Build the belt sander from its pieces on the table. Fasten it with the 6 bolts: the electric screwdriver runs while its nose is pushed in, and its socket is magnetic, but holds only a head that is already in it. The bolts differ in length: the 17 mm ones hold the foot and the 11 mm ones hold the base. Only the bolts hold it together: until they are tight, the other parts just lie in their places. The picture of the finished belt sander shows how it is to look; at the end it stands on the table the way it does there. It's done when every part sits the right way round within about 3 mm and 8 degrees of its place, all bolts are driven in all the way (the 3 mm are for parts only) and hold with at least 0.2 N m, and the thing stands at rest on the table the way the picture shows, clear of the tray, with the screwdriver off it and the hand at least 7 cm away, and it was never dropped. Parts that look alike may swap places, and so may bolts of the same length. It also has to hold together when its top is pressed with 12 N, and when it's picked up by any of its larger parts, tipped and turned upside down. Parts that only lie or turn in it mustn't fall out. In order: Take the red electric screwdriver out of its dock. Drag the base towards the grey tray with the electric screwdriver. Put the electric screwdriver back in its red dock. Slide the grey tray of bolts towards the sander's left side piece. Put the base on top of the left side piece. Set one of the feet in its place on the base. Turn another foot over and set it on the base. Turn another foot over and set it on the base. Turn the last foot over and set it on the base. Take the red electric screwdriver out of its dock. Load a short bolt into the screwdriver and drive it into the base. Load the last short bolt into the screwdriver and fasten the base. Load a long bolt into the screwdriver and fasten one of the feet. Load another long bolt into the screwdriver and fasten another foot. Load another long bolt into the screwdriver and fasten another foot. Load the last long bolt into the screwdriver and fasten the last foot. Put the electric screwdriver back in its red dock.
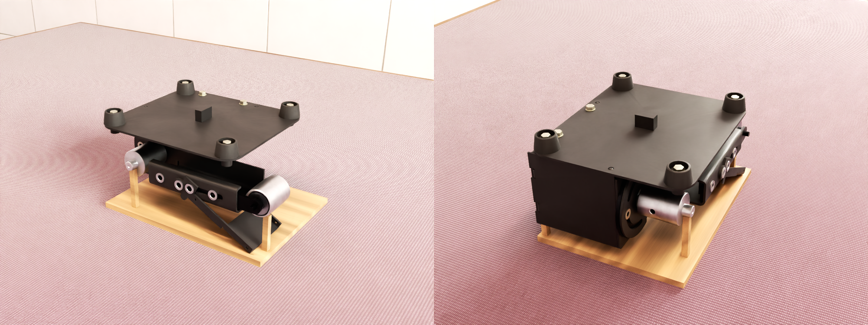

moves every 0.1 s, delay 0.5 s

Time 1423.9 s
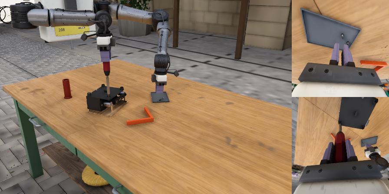C522 R453574549500600501504499600030e372522536 L517635598494600499519500402011e522543665

hold
hold
hold
hold
hold
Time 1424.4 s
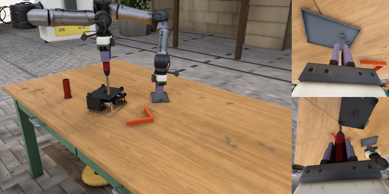C522 R453574549500600501504499600030e372522536 L517635598494600499519500402011e522543665

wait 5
R500500500
R500498500
R501495500
R501493500
R501491499
R500492499
R500494500
R501496500
R501496500
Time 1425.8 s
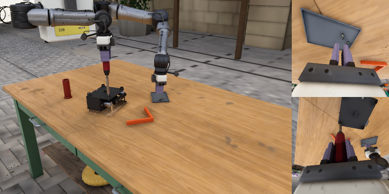C522 R453573549499600501504499600030e372522536 L517635598494600499519500402011e522543665

R501496500
R500497500
R500498500
hold
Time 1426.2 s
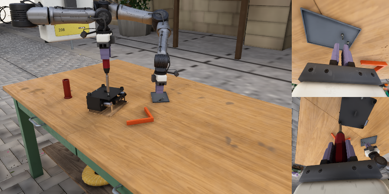C522 R453571549500600501504499600030e372521536 L517635598494600499519500402011e522543665

hold
hold
hold
hold
hold
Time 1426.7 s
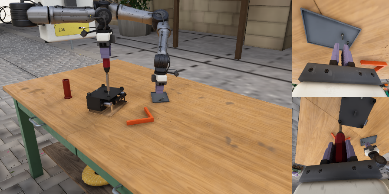C522 R453570549500600501504499600030e372520536 L517635598494600499519500402011e522543665

hold
hold
hold
hold
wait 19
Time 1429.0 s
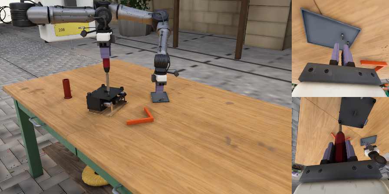C522 R453570549500600501504499600030e372520536 L517635598494600499519500402011e522543665

hold
R500501499
R500503499
R501505500
R501504500
hold
R500501499
hold
R500501500
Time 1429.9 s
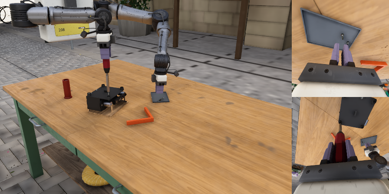C522 R453571549500600501504499600030e372521536 L517635598494600499519500402011e522543665

R500500500
R500500500
hold
R500500500
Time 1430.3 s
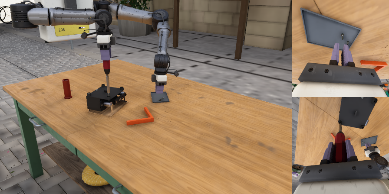C522 R453573548500600501504499600030e373522536 L517635598494600499519500402011e522543665

hold
hold
hold
hold
hold
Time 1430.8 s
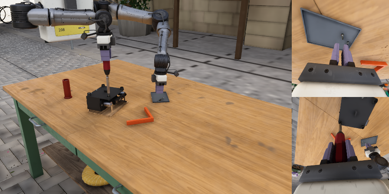C522 R453573549500600501504499600030e373522536 L517635598494600499519500402011e522543665

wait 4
R499500500
hold
R500501500
R500501500
R500501500
R500501500
R500501500
R500501500
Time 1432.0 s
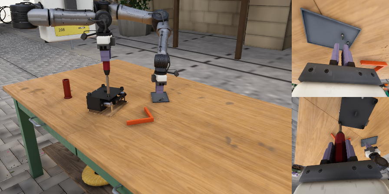C522 R453573549500600501504499600030e372522536 L517635598494600499519500402011e522543665

R500501499
R501501499
R501501499
R501501500
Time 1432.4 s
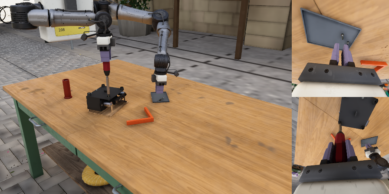C522 R453574549500600501504499600030e372523536 L517635598494600499519500402011e522543665

R500501500
R500501500
R500501500
hold
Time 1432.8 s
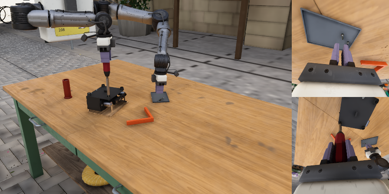C522 R453575548500600501504499600030e373524536 L517635598494600499519500402011e522543665

hold
R500499500
hold
hold
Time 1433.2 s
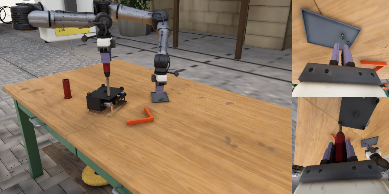C522 R453576549500600501504499600030e373524536 L517635598494600499519500402011e522543665

R500499500
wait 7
R500500500
R500501500
R500502500
R501503500
R500504500
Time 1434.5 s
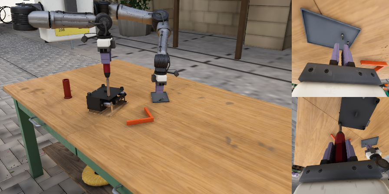C522 R453576549500600501504499600030e373524536 L517635598494600499519500402011e522543665

R500505500
R500506500
hold
R500505500
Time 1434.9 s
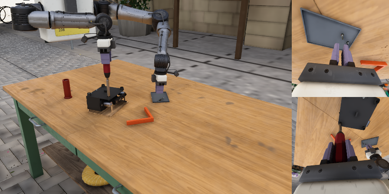C522 R453577549499600501504499600030e373524536 L517635597494600499519500402011e522543665

hold
hold
hold
hold
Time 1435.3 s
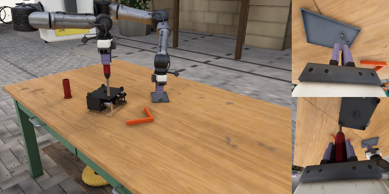C522 R453578548499600501504499600030e373525536 L517635597494600499519500402011e522543665

R500505500
hold
hold
hold
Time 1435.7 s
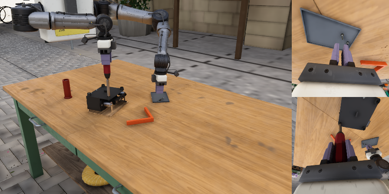C522 R453578548499600501504499600030e373525536 L517635597494600499519500402011e522543665

R500505500
hold
R500505500
hold
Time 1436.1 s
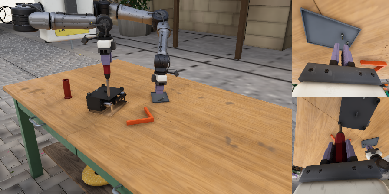C522 R453578548499600501504499600030e373525536 L517635597494600499519500402011e522543665

R500505500
hold
R499505500
hold
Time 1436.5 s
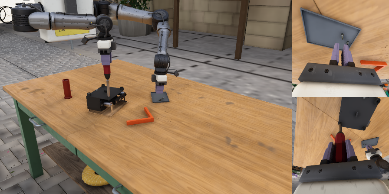C522 R453578548499600501504499600030e373525536 L517635597494600499519500402011e522543665

R500506500
hold
hold
hold
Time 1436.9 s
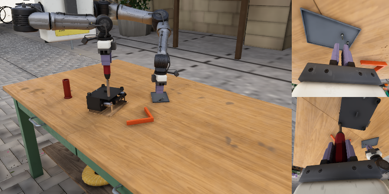C522 R453578548499600501504499600030e373525536 L517635598494600499519500402011e522543665

hold
hold
R499505500
hold
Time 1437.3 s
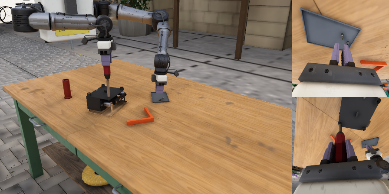C522 R453579548499600501504499600030e373526536 L517635597494600499519500402011e522543665

hold
R500505500
hold
R500505500
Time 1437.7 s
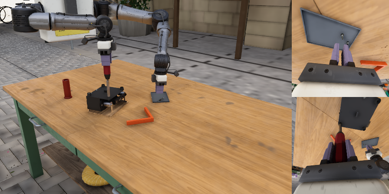C522 R453579548499600501504499600030e373526536 L517635597494600499519500402011e522543665

hold
hold
hold
hold
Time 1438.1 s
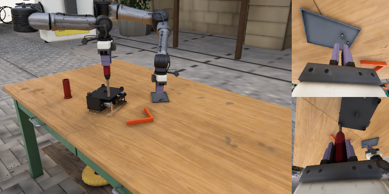C522 R453579548499600501504499600030e373526536 L517635597494600499519500402011e522543665

hold
hold
hold
hold
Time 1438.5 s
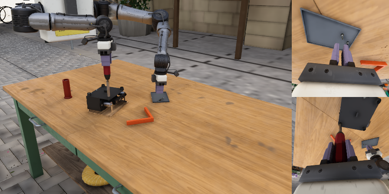C522 R453579548499600501504499600030e373526536 L517635597494600499519500402011e522543665

hold
hold
hold
hold
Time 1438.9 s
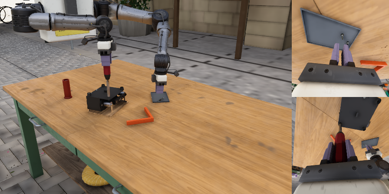C522 R453579548499600501504499600030e373526536 L517635597494600499519500402011e522543665

hold
R500503500
R499501499
R499499499e499495500
R499497499
R500495500
R500490500
R501484499
R501483499
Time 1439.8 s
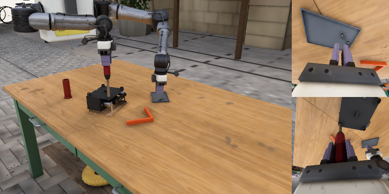C522 R453578548500600501504499600030e372525536 L517635598494600499519500402011e522543665

R500486500
R500491501
R500496500
hold
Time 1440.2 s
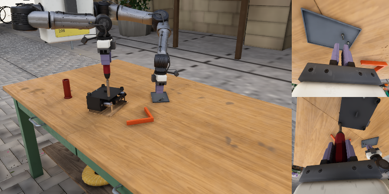C522 R453576548500600501504499600030e372523536 L517635598494600499519500402011e522544666

hold
hold
hold
hold
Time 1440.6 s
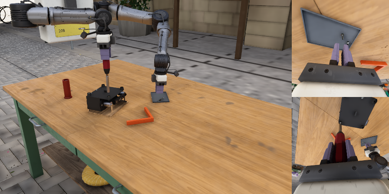C522 R453571548500600501504499600030e372521536 L517635598494600499519500402011e522544665

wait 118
L500502500
L500506499
L500511499
L500515499
L500516499
L500514499
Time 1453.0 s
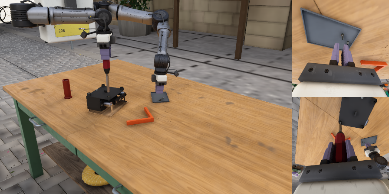C522 R453571548500600501504499600030e372521536 L517635598494600499519500402011e522544665

L500510499
L500506500
L500503501
L500502501
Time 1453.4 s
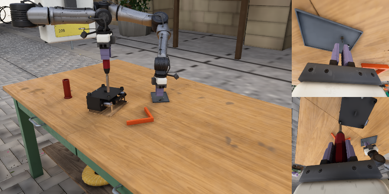C522 R453571548500600501504499600030e372521536 L517641597493600499519500402011e521547664

L500502500
L500502500
hold
hold
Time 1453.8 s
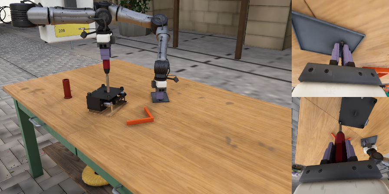C522 R453571548500600501504499600030e372521536 L517644597494600499519500402011e521549663

hold
hold
hold
hold
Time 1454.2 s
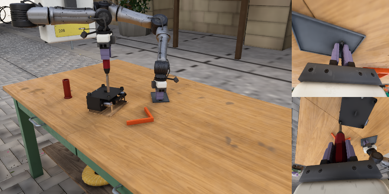C522 R453571548500600501504499600030e372521536 L517644597494600498519500402011e520550663

hold
hold
hold
hold
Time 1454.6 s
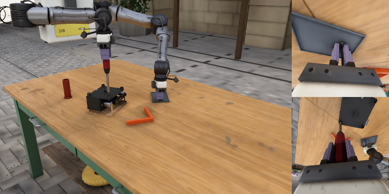C522 R453571548500600501504499600030e372521536 L517644597494600498519500402011e520550663

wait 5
L500502500
hold
L500503500
hold
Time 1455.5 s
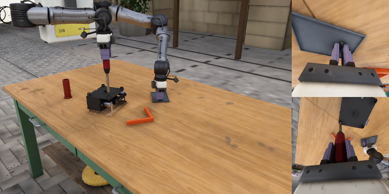C522 R453571548500600501504499600030e372521536 L517644597494600498519500402011e520550663

L501500499
hold
hold
hold
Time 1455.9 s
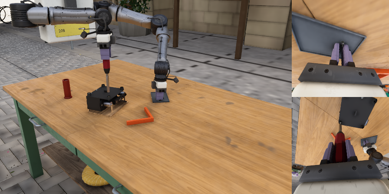C522 R453571548500600501504499600030e372521536 L517645597494600499519500402011e520550663

hold
L500500500
L500500500500500500489
hold
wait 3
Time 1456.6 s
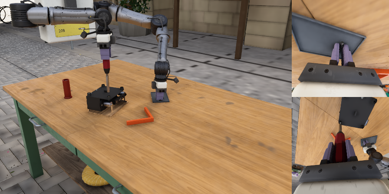C522 R453571548500600501504499600030e372521536 L517645597494600499519500402011e520550663

hold
hold
hold
hold
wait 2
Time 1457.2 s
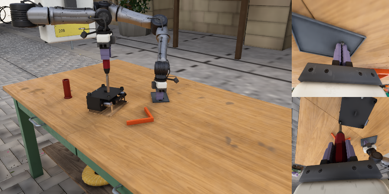C522 R453571548500600501504499600030e372521536 L517645597494600499519500402003e520550663

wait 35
R499496496 L500497500
R497491489 L501492500
R495483477 L500483499499501500500
R492474466 L498472497497503499500e506481508
R494465464 L492463492492508497500
R499459470 L482458486486515495500
R508457484 L472461482482521492500
R517456502499501499500 L462467478478525489500
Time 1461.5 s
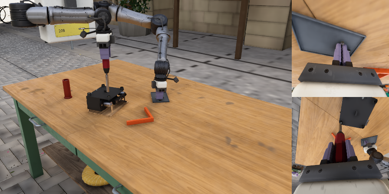C522 R452569546500600501504499600030e371520536 L517643597494600499519500402003e521548664

R523462518e523478515 L456473474475528485500
R526473528 L455477472474528482500
R522487527 L457479472475527479500
R514498519 L459480472476526476500
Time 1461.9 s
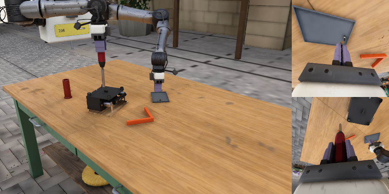C522 R451555532500600501505499600030e370513537 L512628593498599485503485401003e524539669

R506504508 L460481472476525473500
R501506502 L460481470476522471500
R500504500 L460482468477519469500
R500502500 L459482464478516467500e481520460
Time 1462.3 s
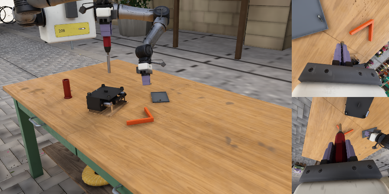C522 R460542540500600500505500600030e380507543 L495617583508587452460458418003e524540669

L462483460480513468500
R500500499 L467484455482510470500
L478488456486507476500
L489492463491504484500
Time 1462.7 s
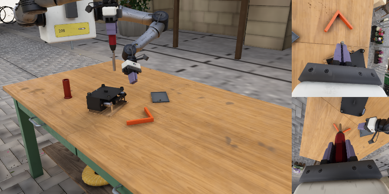C522 R462544544500600500505500600030e381508543 L479609571516562423421461452003e520549660

L498496474496502492500
L502499484e493497489
L502500492500500499500
L501500496
